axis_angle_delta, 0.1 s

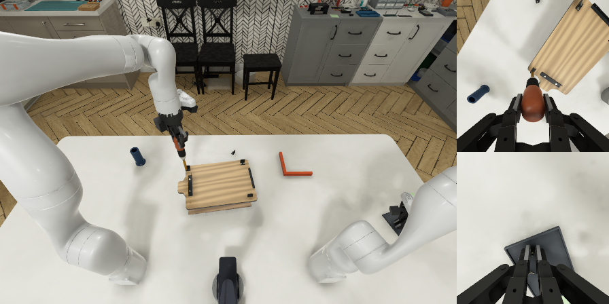R 203 -669 788, 0 0 -100, 99 -13 0, 8. L 420 175 1036, -1 -1 -100, -74 -67 1, 34. Camera -84 -1 1581, 63 -1 -77, -1 -100 0

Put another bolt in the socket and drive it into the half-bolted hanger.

right gripper: 0.0
left gripper: 0.0
